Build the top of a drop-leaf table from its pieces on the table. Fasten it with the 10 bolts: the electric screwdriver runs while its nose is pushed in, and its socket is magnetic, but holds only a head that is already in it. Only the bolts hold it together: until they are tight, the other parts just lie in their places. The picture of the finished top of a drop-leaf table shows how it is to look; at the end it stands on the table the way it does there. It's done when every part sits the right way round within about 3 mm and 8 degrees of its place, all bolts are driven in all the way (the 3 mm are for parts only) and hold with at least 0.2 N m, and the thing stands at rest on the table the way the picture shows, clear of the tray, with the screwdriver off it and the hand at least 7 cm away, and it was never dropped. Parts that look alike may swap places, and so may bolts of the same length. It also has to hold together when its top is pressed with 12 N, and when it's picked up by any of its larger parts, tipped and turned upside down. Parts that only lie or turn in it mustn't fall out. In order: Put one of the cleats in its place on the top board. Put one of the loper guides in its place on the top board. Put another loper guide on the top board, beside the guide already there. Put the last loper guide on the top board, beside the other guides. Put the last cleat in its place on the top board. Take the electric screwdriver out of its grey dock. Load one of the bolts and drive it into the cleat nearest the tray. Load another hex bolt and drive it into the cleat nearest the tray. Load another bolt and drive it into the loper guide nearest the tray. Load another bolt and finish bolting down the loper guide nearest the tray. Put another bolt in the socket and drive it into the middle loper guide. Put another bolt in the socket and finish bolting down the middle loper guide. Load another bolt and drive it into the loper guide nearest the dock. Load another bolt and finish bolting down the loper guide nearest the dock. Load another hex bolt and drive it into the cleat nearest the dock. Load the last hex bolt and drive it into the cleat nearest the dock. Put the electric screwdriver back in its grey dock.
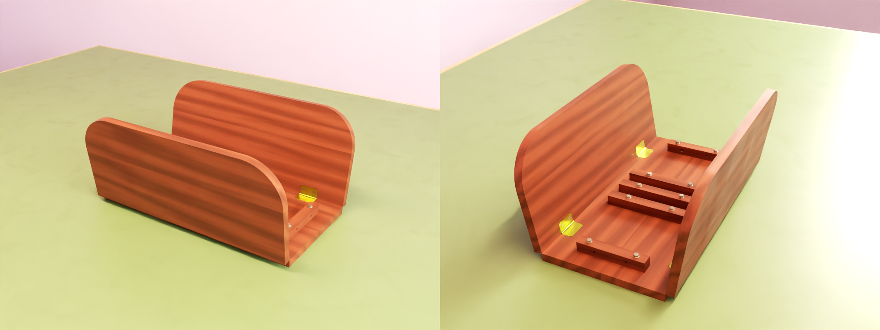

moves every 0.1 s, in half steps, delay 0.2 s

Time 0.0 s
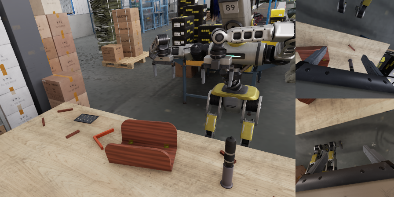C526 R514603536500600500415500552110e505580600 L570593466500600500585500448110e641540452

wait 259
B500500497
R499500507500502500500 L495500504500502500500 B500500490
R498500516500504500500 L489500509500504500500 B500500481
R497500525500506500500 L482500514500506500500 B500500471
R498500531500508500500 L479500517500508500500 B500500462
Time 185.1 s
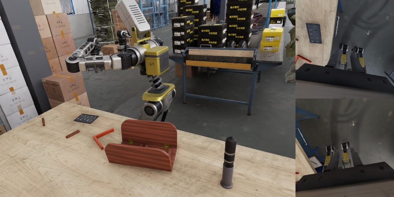C526 R440607679500600500549500587036e493569726 L397608608500600500552500585037e382572540

R486500493500494500500 L498500486500494500500 B503500520
R485500489500494500500 L499500481500494500500 B504500527
R484500487500494500500 L501500480500494500500 B505500533
R486500486500494500500 L501500480500494500500 B506500539
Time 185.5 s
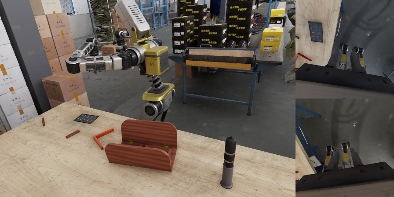C526 R435607677500600500544500590036e485569725 L396608603500600500547500588037e384572534

R487500488500494500500 L501500480500494500500 B507500545
R486500486500494500500 L501500482500494500500 B507501551
R488500486500496500500 L501500482 B508501556
R490500487500496500500 L503500481500496500500 B509501561
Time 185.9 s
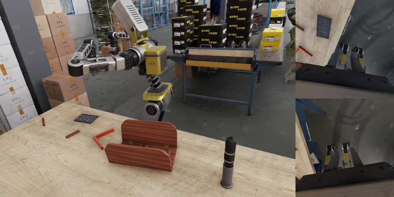C526 R421607667500600500529500596036e464568723 L395608588500600500533500595037e392572519

R492500490500496500500 L503500486500494500500 B510500566
R492502490500494500500 L504500490 B510500570
R494500490 L504500490500496500500 B511501573
R495500489500498500500 L504500490 B511501576
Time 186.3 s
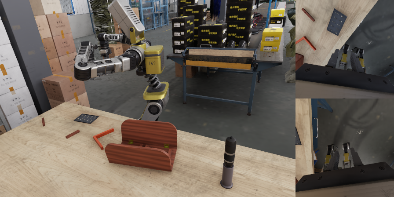C526 R402607649500600500504500600036e428568711 L397608566499600500507500600037e413573496

R495500489500496500500 L504500490500498500500 B511501578
R497500493 L506500493500498500500 B512501580
R500500494 L507500495500496500500 B512501582
R498500494500498500500 L502502495 B512501583
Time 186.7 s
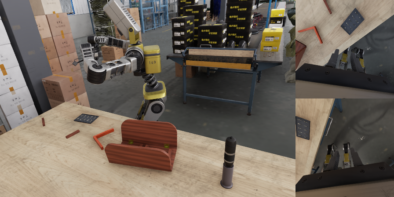C526 R389608629500600500481500598036e405568698 L403608547499600500485500599037e431573484

R500500496 L503500497 B512501584
R501500497 B513501584
B512501583
B512501581
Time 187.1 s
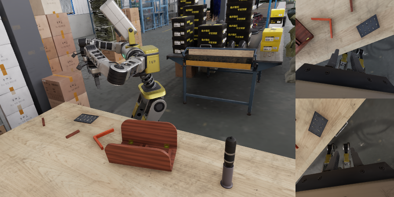C526 R380607603500600500456500590036e378568673 L416608528499600500459500591037e459573474

R499498503 L498500501 B512500580
R498500505 L496500502 B511500578
R499500507498502501500 L494500502499502498500 B511501575
R500500506 L494500502 B511501571
